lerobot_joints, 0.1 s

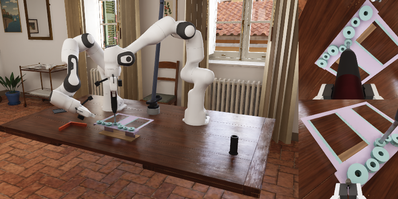R joints -25 38 35 114 28 71 30, 525 -162 117, -57 63 -53, 67 73 15, 2. L joints 22 9 19 117 -4 55 -9, 498 -13 270, 0 1 -100, -79 -61 -1, 37. Camera 1797 916 669, -85 -45 -27, -46 89 -1
{"right_j1.pos": -24.7, "right_j2.pos": 37.9, "right_j3.pos": 34.8, "right_j4.pos": 114.2, "right_j5.pos": 28.0, "right_j6.pos": 71.0, "right_j7.pos": 29.9, "right_grip.pos": 2, "left_j1.pos": 22.4, "left_j2.pos": 9.1, "left_j3.pos": 18.7, "left_j4.pos": 117.1, "left_j5.pos": -3.9, "left_j6.pos": 54.6, "left_j7.pos": -8.9, "left_grip.pos": 47}

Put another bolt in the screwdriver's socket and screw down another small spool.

{"right_j1.pos": -21.2, "right_j2.pos": 41.9, "right_j3.pos": 34.6, "right_j4.pos": 109.0, "right_j5.pos": 30.6, "right_j6.pos": 72.9, "right_j7.pos": 38.1, "right_grip.pos": 0, "left_j1.pos": 22.4, "left_j2.pos": 9.1, "left_j3.pos": 18.7, "left_j4.pos": 117.5, "left_j5.pos": -3.9, "left_j6.pos": 53.9, "left_j7.pos": -8.9, "left_grip.pos": 34}
